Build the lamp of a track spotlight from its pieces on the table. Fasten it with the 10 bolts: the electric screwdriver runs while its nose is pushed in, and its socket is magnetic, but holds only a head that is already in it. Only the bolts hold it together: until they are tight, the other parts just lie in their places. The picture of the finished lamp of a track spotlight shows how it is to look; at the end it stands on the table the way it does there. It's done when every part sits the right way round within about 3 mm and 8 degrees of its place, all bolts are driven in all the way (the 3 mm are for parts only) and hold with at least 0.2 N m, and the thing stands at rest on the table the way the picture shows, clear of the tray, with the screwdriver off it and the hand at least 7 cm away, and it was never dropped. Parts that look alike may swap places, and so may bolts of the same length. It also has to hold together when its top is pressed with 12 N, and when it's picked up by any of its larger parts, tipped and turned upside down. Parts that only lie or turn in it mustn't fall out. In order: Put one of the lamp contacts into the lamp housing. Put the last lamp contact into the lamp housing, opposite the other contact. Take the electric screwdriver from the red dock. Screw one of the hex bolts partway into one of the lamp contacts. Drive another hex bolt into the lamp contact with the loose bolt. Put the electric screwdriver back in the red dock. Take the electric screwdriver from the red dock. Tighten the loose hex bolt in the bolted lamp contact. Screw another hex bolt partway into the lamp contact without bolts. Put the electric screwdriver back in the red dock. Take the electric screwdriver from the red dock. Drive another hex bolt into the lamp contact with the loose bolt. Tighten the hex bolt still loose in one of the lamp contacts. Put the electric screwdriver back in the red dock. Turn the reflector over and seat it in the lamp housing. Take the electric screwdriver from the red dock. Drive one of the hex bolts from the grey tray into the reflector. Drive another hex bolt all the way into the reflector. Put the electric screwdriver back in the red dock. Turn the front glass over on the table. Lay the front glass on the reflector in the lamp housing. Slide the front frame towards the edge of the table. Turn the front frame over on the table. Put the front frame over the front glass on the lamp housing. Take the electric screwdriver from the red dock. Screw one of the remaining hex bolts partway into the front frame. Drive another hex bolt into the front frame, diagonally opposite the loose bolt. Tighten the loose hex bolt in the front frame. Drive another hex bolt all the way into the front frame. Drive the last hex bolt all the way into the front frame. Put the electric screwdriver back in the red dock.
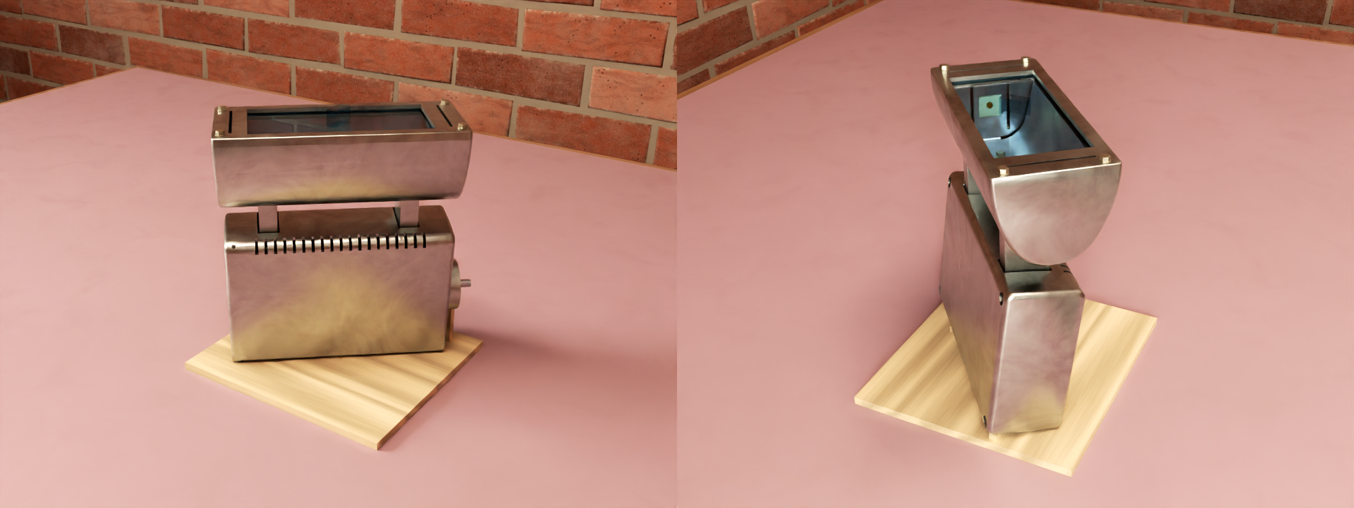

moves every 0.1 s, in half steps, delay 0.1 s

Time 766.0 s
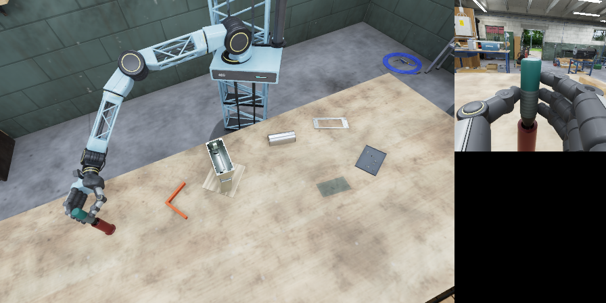C555 R341694325524498403403500476025t500474676i530522678m500522678r470522678e379641478

hold
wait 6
R503500500
R503502500
R501504501
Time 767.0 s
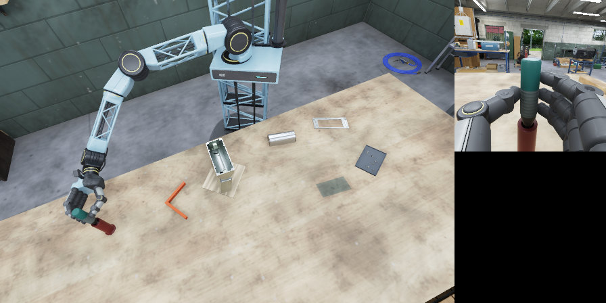C555 R342695325524498403403500476025t500474676i530522678m500522678r470522678e379641478

R501508501
R501510501
R500510500
R500508500
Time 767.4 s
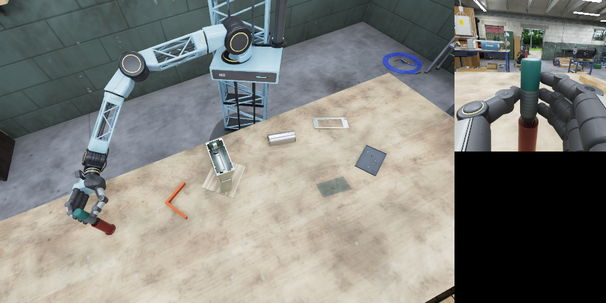C555 R342697325524498403403500476025t500474676i530522678m500522678r470522678e379642478

R501510501
R500498500
hold
hold
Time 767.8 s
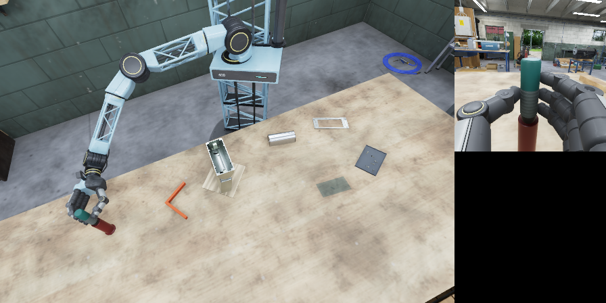C555 R342697325524498403403500476025t500474676i530522678m500522678r470522678e379643477

hold
R501498501
hold
hold
Rt500523491i500488496m500486495r500487495
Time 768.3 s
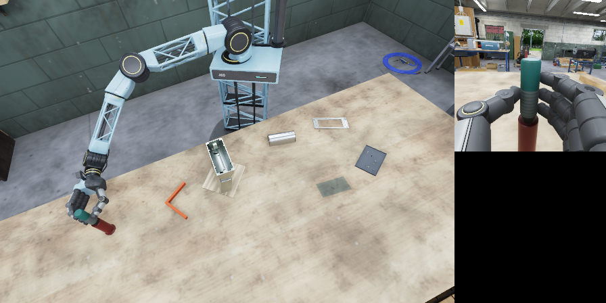C555 R342697325524498403403500476025t500474676i530522678m500522678r470522678e379643478

Rt500511496i500494498m500493498r500494498
Rt500499500i500499500m500500501r500500501
Ri500501500m500501500r500501500
hold
Rt500500499i500501500m500501499r500501499
Rt500499500i500502500m500501500
